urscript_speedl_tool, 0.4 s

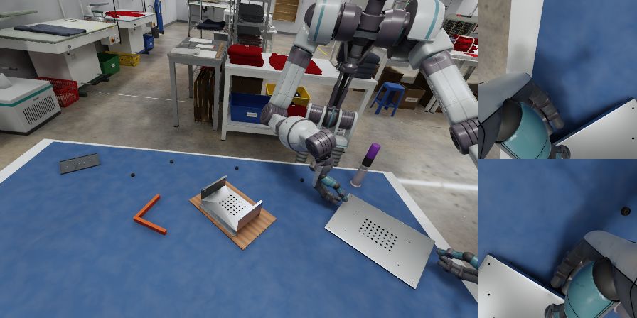R 461 633 638, 72 48 -49, -21 83 52, 28, tips 21 34 153, 30 82 154, 6 82 154. L 725 631 400, -53 48 70, -52 -83 18, 27, tips 22 -34 153, 30 -82 154, 6 -82 154. Base. Camera 1461, 6 60 80, 100 -10 0

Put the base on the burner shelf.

speedl(in_tool([0.012, -0.005, 0.088, -0.01, 0.02, -0.01]), a=5) # right
rq_move(196) # right
set_thumb([0.000, 0.000, 0.000]) # right
set_index([0.000, 0.000, 0.000]) # right
set_middle([0.000, 0.000, 0.000]) # right
speedl(in_tool([0.013, 0.006, 0.098, 0.00, 0.00, 0.00]), a=5) # left
rq_move(195) # left
set_thumb([0.000, 0.000, 0.000]) # left
set_index([0.000, 0.000, 0.000]) # left
set_middle([0.000, 0.000, 0.000]) # left
set_base([0.000, 0.000, 0.000])
